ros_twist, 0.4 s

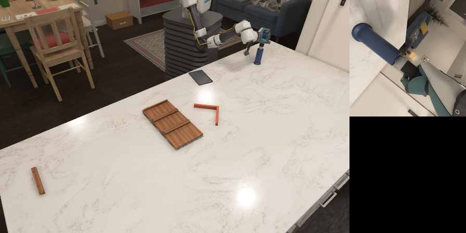R 591 -55 168, 84 52 -15, -54 82 -17, 0, tips 36 65 102, 20 36 71, 5 35 71, -9 30 67, -24 37 54. Base. Camera 883 -1602 832, -42 62 -67, 83 55 -1

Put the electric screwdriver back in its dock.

twist: {linear: {x: 0.000, y: -0.001, z: -0.022}, angular: {x: 0.00, y: 0.00, z: 0.00}}
gripper: {position: 0.000}
thumb: {thumb_x: 0.000, thumb_y: 0.000, thumb_z: 0.000}
index: {index_x: 0.000, index_y: 0.000, index_z: 0.000}
middle: {middle_x: 0.000, middle_y: 0.000, middle_z: 0.000}
ring: {ring_x: 0.000, ring_y: 0.000, ring_z: 0.000}
little: {little_x: 0.000, little_y: 0.000, little_z: 0.000}
cmd_vel: {linear: {x: 0.000, y: 0.000}, angular: {z: 0.000}}
